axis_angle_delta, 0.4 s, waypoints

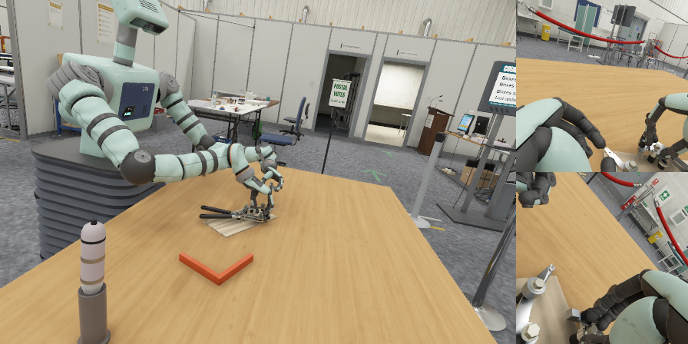R 619 -78 43, 11 -3 -99, 99 -4 11, 13, tips 13 27 104, 20 52 105, 6 52 105. L 615 40 73, -22 -84 -50, -97 25 0, 4, tips 14 -27 91, 15 -52 92, 5 -36 62. Base. Camera 739 -945 449, -16 94 -30, 97 21 14

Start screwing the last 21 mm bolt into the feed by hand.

right position: 0.0 -0.1 0.0; rotation: -0.10 0.04 0.99 44.2; gripper: 1.3; thumb: 0.0 0.0 0.0; index: 0.0 0.0 0.0; middle: 0.0 0.0 0.0
left position: 0.0 0.0 0.0; gripper: 0.5; thumb: 0.0 0.0 0.0; index: 0.0 0.0 0.0; middle: 0.0 0.0 0.0
base: 0.0 0.0 0.0
